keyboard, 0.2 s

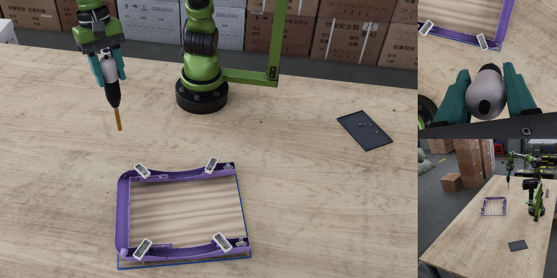R -219 631 816, 15 96 -25, -87 0 -50, 38. Camera 961, 0 71 70, 100 0 0

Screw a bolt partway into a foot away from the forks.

> d17 f22 s16 e8 l1 x38
